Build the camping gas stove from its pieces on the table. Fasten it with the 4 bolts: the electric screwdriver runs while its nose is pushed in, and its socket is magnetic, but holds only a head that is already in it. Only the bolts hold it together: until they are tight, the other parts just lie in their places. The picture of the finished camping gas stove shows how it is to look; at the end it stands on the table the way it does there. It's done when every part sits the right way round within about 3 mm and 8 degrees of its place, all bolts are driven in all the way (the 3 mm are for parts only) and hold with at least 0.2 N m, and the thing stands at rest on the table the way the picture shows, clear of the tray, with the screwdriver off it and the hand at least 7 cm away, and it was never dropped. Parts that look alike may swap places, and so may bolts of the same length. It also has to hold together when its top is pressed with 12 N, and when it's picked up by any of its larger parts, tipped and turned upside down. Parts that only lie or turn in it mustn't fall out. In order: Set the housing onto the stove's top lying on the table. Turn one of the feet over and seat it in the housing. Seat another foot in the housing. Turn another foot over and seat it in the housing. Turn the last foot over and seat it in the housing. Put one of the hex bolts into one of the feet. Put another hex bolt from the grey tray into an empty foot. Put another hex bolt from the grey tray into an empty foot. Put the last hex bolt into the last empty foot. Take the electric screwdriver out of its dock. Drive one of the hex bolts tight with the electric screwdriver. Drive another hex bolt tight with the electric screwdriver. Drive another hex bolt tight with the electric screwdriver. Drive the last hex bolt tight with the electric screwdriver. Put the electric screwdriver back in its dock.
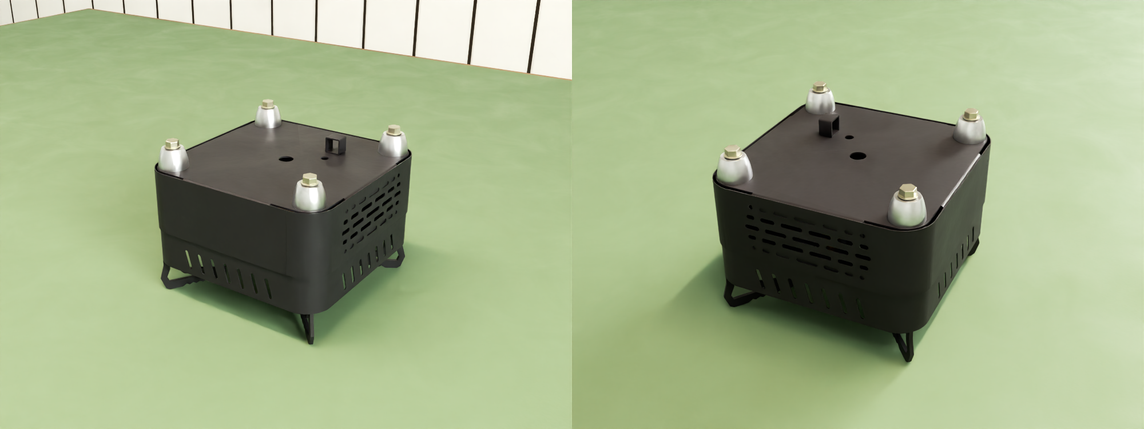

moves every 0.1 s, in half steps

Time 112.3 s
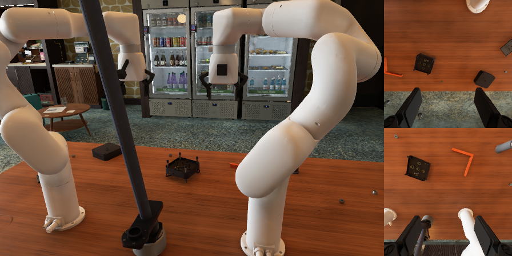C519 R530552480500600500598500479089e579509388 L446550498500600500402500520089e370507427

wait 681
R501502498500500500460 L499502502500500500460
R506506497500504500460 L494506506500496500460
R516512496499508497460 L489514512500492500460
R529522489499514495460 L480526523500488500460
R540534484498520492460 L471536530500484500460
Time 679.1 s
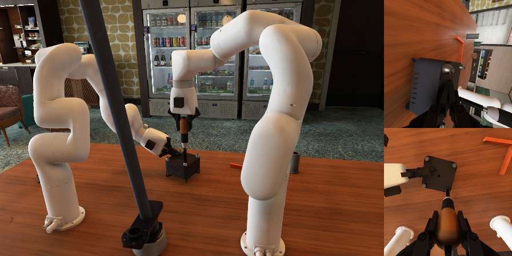C519 R494582491500600500594500465034e556503406 L481621516586547478545412489004e397512469

hold
hold
hold
hold
hold
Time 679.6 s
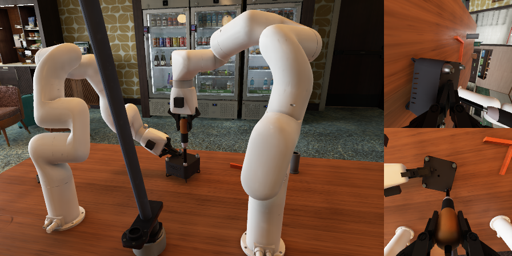C519 R494582491500600500594500465034e556503406 L481621516586547478545412489004e397512469

hold
hold
hold
hold
hold
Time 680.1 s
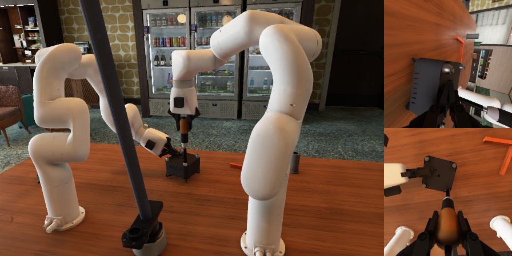C519 R494582491500600500594500465034e556503406 L481621516586547478545412489004e397512469

hold
hold
hold
R502514497
R502506497
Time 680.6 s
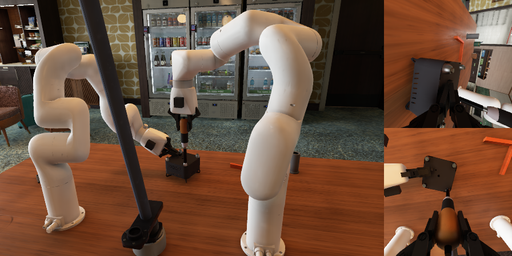C519 R494582491500600500594500465034e556503406 L481621516586547478545412489004e397512469

R502496497
R502494497
R504496498
R501490498
R501484498
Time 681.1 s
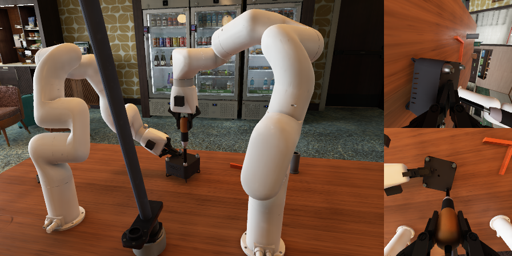C519 R494580491500600501594500465034e557503406 L481621516586547478545411489004e397512469

R501484498
R500488500
R499486502
R499480502
R499478502
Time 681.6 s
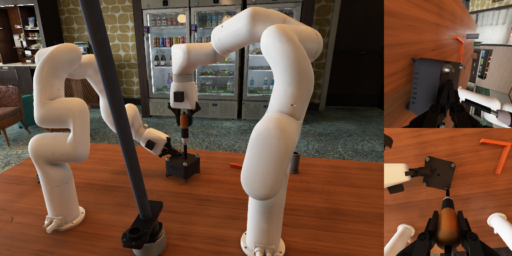C519 R494576491501600500594499465034e557503406 L481621516586547478545411489004e397512469

R499476502
R498482503
R498486503
hold
hold
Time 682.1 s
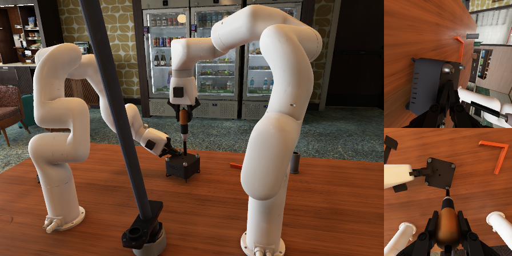C519 R494573492501600500594499465034e556503406 L481621516586547478545411489004e397512469

hold
hold
hold
hold
hold
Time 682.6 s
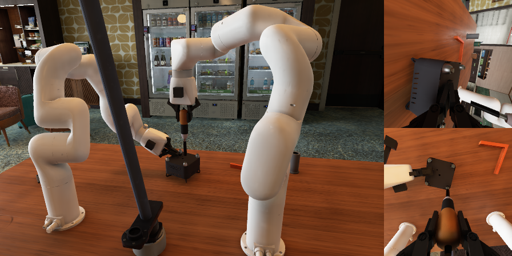C519 R494573492501600500594499465034e556503406 L481621516586547478545411489004e397512469

hold
hold
hold
hold
hold
